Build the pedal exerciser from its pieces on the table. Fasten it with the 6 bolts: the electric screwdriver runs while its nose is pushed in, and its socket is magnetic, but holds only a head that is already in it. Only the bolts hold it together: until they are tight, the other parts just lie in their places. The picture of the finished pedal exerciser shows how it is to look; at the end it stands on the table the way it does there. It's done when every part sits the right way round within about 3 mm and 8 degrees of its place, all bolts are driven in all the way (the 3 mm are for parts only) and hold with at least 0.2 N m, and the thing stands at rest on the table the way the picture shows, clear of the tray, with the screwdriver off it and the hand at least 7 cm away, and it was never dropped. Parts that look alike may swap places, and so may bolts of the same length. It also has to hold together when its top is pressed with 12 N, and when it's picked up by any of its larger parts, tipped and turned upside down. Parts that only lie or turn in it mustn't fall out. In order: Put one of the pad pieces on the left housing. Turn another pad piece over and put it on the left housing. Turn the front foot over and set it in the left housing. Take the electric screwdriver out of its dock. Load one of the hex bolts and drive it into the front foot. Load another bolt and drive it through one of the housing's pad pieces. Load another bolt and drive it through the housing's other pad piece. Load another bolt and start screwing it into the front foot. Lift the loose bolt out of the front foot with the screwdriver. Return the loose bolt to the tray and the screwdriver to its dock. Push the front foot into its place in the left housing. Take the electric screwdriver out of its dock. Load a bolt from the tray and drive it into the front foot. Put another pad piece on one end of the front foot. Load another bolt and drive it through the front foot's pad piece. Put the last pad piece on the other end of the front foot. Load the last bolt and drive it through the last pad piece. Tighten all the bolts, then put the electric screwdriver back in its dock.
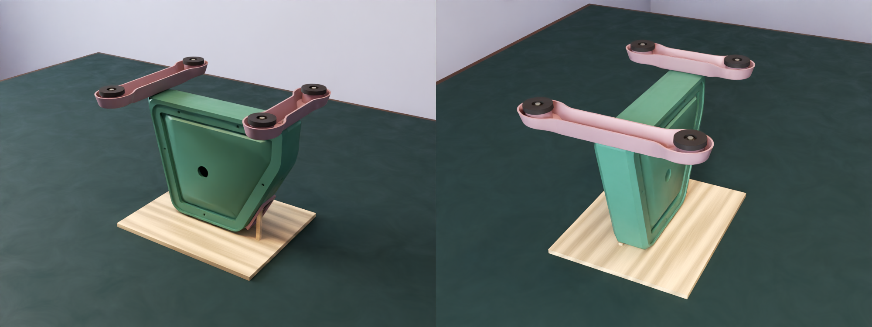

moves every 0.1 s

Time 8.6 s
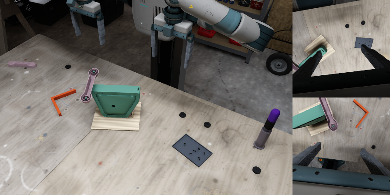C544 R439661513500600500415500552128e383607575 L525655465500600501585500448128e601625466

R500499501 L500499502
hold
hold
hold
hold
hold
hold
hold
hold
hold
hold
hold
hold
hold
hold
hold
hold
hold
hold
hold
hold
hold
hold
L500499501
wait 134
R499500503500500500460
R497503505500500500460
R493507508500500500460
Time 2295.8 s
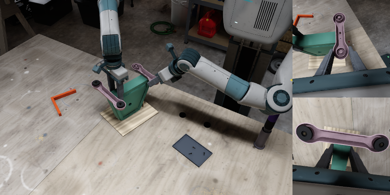C544 R470704464500600500433500575047e467616547 L510696481455577545571500570046e618666425

hold
hold
hold
hold
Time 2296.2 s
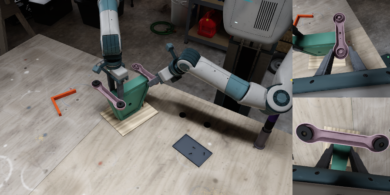C544 R470704464500600500433500575047e467616547 L510696481455577545571500570046e618666425

hold
hold
hold
hold
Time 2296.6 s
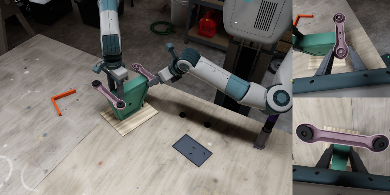C544 R470704464500600500433500575047e467616547 L510696481455577545571500570046e618666425

hold
hold
hold
hold
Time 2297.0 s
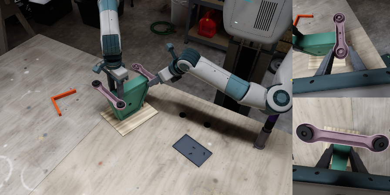C544 R470704464500600500433500575047e467616547 L510696481455577545571500570046e618666425

hold
hold
hold
L503500503
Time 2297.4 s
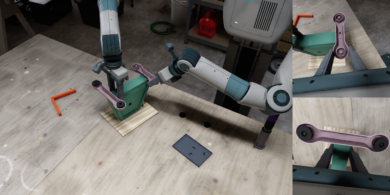C544 R470704464500600500433500575047e467616547 L510696481455577545571500570046e618666425

L504500502500502499522
hold
hold
hold
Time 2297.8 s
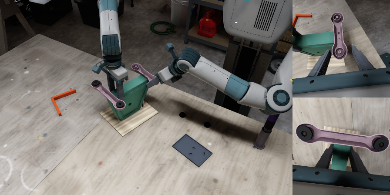C544 R469704464500600500434500575047e467616547 L511696482457578545572500569068e618666425

hold
hold
hold
hold
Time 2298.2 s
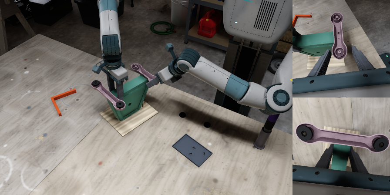C544 R469704464500600500433500575047e467616547 L511696482457578546572500569068e618666424

hold
hold
hold
hold
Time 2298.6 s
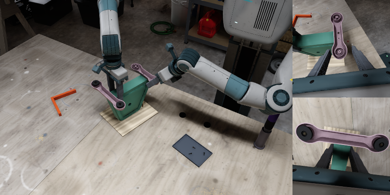C544 R469704464500600500433500575047e467616547 L511696482457578546572500569068e618666424

hold
hold
L502498500
L503496498
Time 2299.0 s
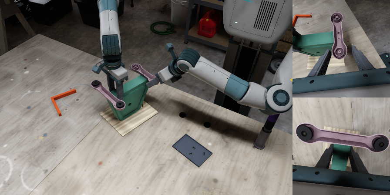C544 R469704464500600500433500575047e467616547 L511696482457578546572500569068e618666424

L505493497
L508488494
L510484492
L511480490
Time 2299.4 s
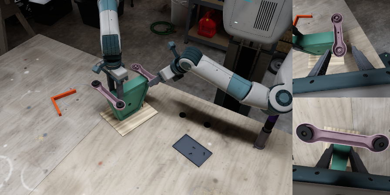C544 R469704464500600500433500575047e467616547 L513693480457578546572500569068e619665423

L512479488
L512478488
L512479488
L510483490
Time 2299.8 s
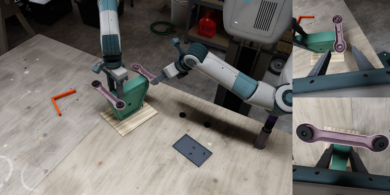C544 R469704464500600500433500575047e467616547 L516687477457578545572500569068e621662419

L507488492
L505493495
hold
L502498500
